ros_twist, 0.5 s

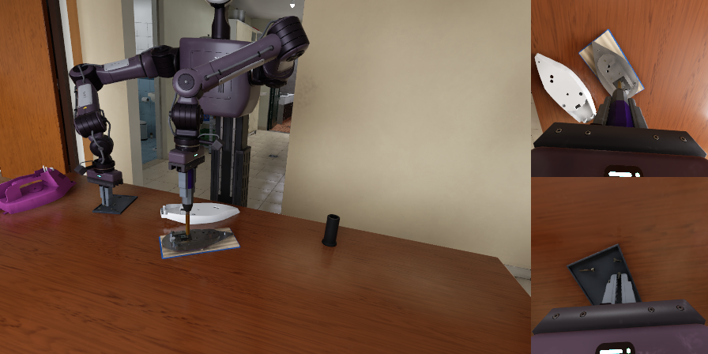R 385 -277 15, 0 -1 -100, -3 -100 1, 6. L 497 106 171, 0 0 -100, 100 -1 0, 29. Base. Camera 1191 495 493, -92 -22 -32, -26 96 8

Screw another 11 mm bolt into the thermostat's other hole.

right_twist: {linear: {x: 0.000, y: 0.000, z: 0.000}, angular: {x: 0.00, y: 0.00, z: 0.00}}
right_gripper: {position: 0.000}
left_twist: {linear: {x: 0.001, y: 0.000, z: -0.004}, angular: {x: 0.00, y: 0.00, z: 0.00}}
left_gripper: {position: 0.000}
cmd_vel: {linear: {x: 0.000, y: 0.000}, angular: {z: 0.000}}
